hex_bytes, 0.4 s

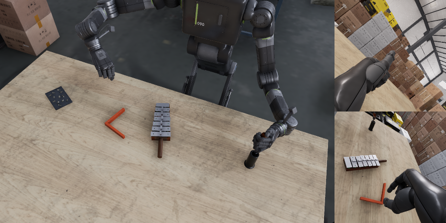R -256 834 894, 1 100 0, 60 -1 -80, 6, tips 15 31 124, 15 62 126, 6 44 74, -10 40 66, -21 39 59. L 341 879 610, -99 -13 7, 4 17 98, 0, tips 64 -95 79, 22 -47 80, 5 -42 77, -12 -42 76, -30 -57 82. Base. Camera 1083, 1 77 64, 100 -1 0

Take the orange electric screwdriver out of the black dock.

800800800800800800EFC8008008008008008008008008008008008008008008009DA77E86F81A8907DFFFF8008008007FF8047F480081F7D880181B7E07FB8197EE800800800
